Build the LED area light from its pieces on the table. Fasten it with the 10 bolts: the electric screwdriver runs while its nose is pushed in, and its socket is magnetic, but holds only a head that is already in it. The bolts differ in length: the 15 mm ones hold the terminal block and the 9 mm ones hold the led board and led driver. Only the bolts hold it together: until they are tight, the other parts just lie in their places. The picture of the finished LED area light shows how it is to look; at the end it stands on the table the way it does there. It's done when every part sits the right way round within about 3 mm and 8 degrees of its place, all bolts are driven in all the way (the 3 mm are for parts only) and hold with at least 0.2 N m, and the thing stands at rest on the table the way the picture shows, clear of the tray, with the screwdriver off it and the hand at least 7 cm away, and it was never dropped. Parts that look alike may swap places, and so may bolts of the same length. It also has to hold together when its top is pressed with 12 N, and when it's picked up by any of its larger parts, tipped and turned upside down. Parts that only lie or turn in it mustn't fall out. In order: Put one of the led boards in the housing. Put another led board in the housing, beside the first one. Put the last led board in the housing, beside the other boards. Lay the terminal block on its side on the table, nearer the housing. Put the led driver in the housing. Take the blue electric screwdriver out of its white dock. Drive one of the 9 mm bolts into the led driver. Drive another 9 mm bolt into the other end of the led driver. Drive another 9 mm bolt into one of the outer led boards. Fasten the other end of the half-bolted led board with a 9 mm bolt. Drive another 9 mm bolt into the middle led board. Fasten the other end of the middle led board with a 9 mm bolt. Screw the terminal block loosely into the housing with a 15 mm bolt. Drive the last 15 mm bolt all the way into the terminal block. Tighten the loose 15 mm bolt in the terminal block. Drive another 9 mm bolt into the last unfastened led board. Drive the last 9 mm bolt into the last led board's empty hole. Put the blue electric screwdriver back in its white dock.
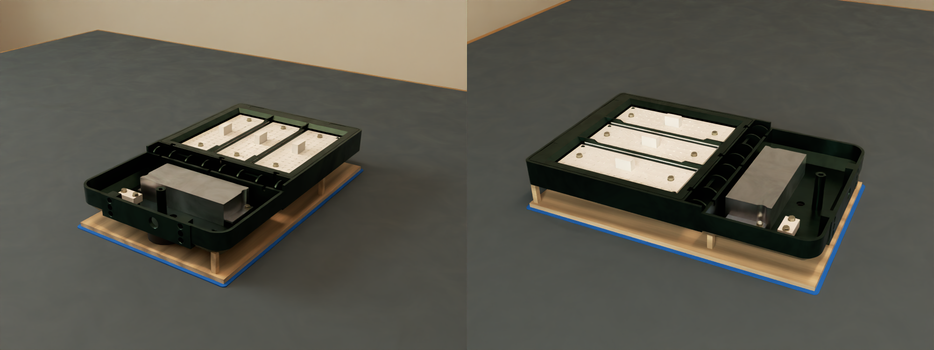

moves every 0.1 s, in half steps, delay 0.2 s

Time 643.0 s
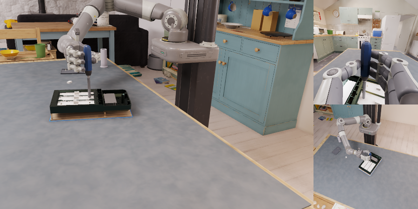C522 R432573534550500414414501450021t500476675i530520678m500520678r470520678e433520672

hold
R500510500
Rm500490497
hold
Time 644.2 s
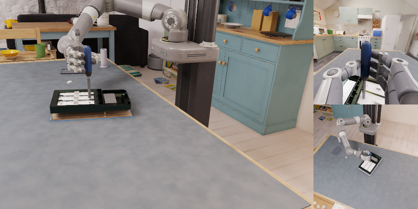C522 R432574534550500414414501450021t500476675i530520678m500520678r470520678e433520671

R501510502
hold
R498510501
hold
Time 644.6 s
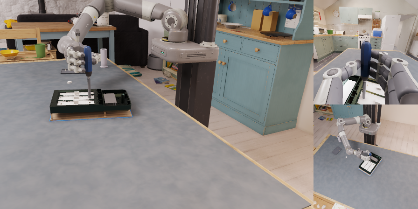C522 R432574534550500414414501450021t500476675i530520678m500520678r470521678e433520672

R500512500
hold
R500510500
hold
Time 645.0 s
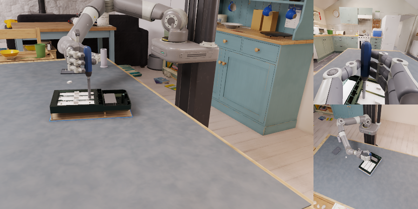C522 R432574534550500414414501450021t500476675i530520678m500520678r470521678e433521672

hold
hold
hold
Rt500517494i500487495m500488496r500487496
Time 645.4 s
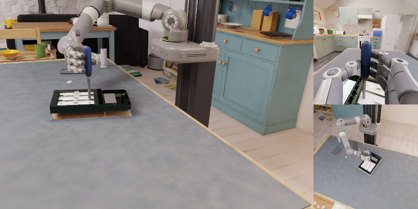C522 R433574534551500414414501449021t500477675i530521679m500522679r470522679e433521671

Rr500487496
hold
hold
Rm500490496r500489496
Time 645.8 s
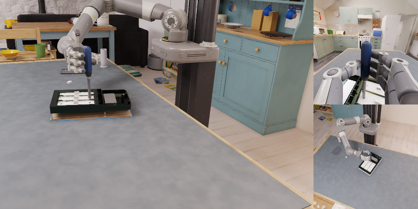C522 R432574534550500414414501450021t500476675i530520678m500521678r470521678e433521671

Ri500489496
hold
Rm500490497
hold
Rt500519493
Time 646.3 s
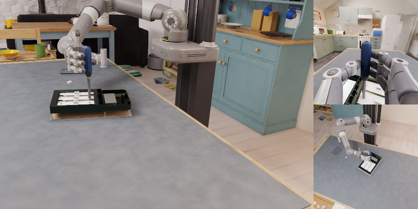C522 R432574534550500414414501450021t500476675i530520678m500520678r470521678e433521671

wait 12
R501504502
R501494502
R501484502
R502476501
R502466501
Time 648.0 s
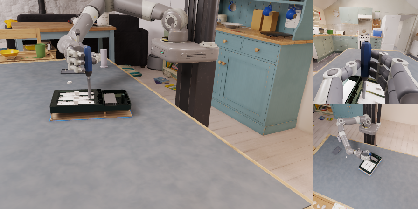C522 R432573534550500414414501450021t500476675i530520678m500520678r470521678e433519672

R501468502
R498478501
hold
R500498500498500501500
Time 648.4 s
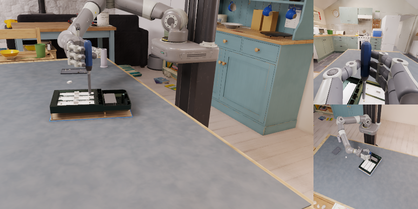C522 R433567534550500414414501450021t500476675i530520678m500520678r470521678e435514673

hold
hold
hold
hold
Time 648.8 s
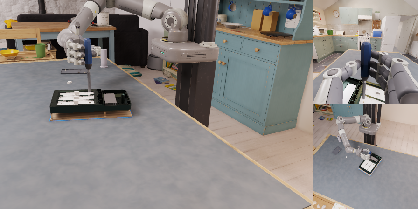C522 R433566534550500414414501450021t500476675i530520678m500520678r470521678e435515673

hold
hold
hold
hold
hold
hold
hold
hold
hold
hold
hold
hold
hold
hold
hold
hold
hold
hold
hold
hold
hold
hold
hold
hold
hold
hold
hold
Ri500490497
hold
hold
hold
hold
hold
hold
hold
hold
hold
Rt500518493
hold
hold
hold
hold
hold
hold
Rm500489496
hold
hold
Rt500519493
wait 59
R501494502
R499488504
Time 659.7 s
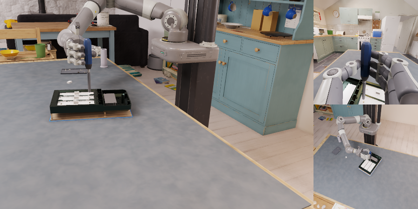C522 R433566534550500414414500450021t500476675i530520678m500520678r470521678e435515673

R493488525
R486492550500502500500
R483496574500504500500
R483498587500504500500
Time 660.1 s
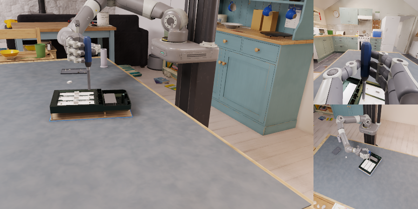C522 R431565540549500413413500451021t500476675i530520678m500520678r470521678e437513677

R479500590500504500500
R477504591500504500500
R474506594499504498500
R473506598499504498500
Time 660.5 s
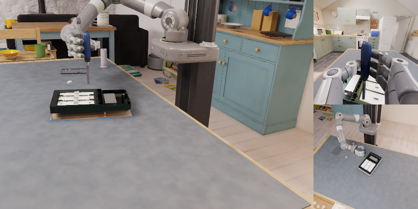C522 R426565559546501411411500454021t500476675i530520678m500520678r470521678e444510691

R476508599500504500500
R479508596
R479510594500502500500
R477512595500504500500
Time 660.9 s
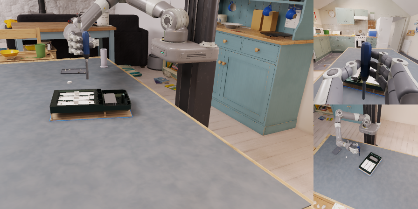C522 R420566581542500409409501458021t500476675i530520678m500520678r470520678e451509702

R475512595500504500500
R475512595500504500500
R474510594499504498500
R474506594498504499500
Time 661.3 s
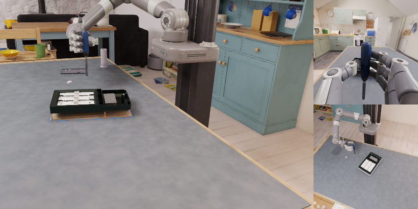C522 R415569602539501408408501461021t500476675i530520678m500520678r470520678e458510711

R474508594498504501500
R476510593500502500500
R476510593500502500500
R476508593500504500500
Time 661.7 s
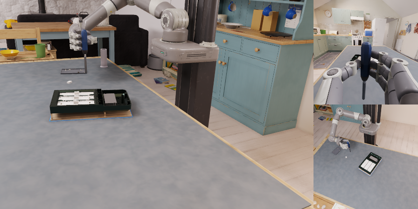C522 R409571623535500406406501465021t500476675i530520678m500520678r470520678e464514717

R476508593500504500500
R477510595500504500500
R477512595500504500500
R477512595499504498500
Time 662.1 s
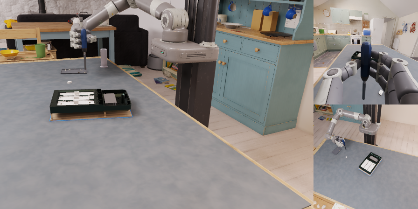C522 R403573644532500405405501468021t500476675i530520678m500520678r470520678e467519722

R478510584499504498500
R482508570500504500500
R489510545
R494516521
